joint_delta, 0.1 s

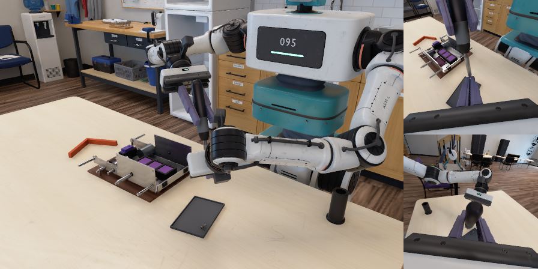R joints 53 65 -51 132 87 -43 -6, 425 -65 272, 36 79 -50, 91 -41 0, 30. L joints 57 9 -44 62 91 -104 101, 448 -23 139, -48 -57 -67, -80 59 7, 2. Torso joints 349. Base. Camera 990 442 577, -67 -61 -42, -67 74 -1

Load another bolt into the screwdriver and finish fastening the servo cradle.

R500500500500500501500470 L499500500502500501502515 B500500500
